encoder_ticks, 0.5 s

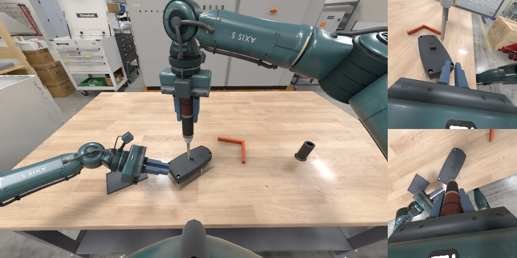R joints 108 10 -85 83 -74 100 -95, 440 17 1053, 1 0 -100, -17 -99 0, 34. L joints 49 63 -70 114 -52 38 -70, 395 94 878, 8 -91 -40, -100 -8 0, 12. Torso joints 332. Base. Head 0 39. Camera 115 0 1272, 78 0 -63, 0 -100 0
3274,2159,1082,2987,1206,3185,965,34,2607,2768,1256,3351,1453,2477,1246,12,332,0,0,2048,2048,2491

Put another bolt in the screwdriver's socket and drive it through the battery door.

3231,2187,1053,2926,1155,3164,864,0,2791,2663,1127,3299,1164,2511,1597,12,333,0,0,2048,2048,2490
